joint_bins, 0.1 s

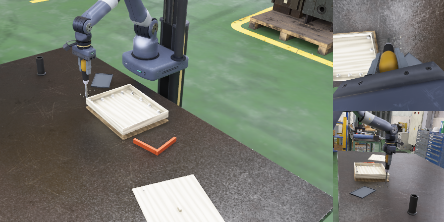R joints -17 41 65 0 73 8, 570 151 167, 0 -1 -100, 15 -99 1, 36. Torso joints 430. Base. Camera 1514 1648 1062, -60 -59 -54, -73 68 5

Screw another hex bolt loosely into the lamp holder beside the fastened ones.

128 129 125 128 131 128 0 128 128 128 128
